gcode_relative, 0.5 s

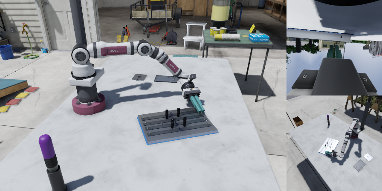R 571 -12 801, 40 -87 -28, 91 42 0, 6. Camera 501 -946 1355, -19 87 -46, 98 20 -3

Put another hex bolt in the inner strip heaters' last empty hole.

G91 G1 X-0.1 Y-0.1 Z-4.8 A0.1 B-0.2 C0.0 S0.0
